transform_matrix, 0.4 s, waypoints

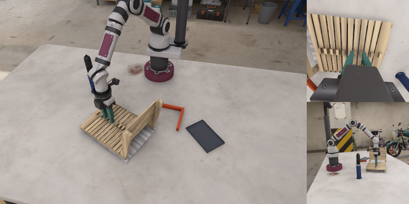R 431 -136 51, -1 0 -100, -40 -92 0, 25. Camera 993 191 765, -69 -16 -70, -22 98 -1
matrix: 0.918 -0.396 -0.009 0.431 -0.396 -0.918 0.002 -0.136 -0.009 0.002 -1.000 0.051; gripper: 0.025

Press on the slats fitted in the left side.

matrix: 0.915 -0.403 -0.008 0.431 -0.403 -0.915 -0.001 -0.137 -0.007 0.004 -1.000 0.051; gripper: 0.022
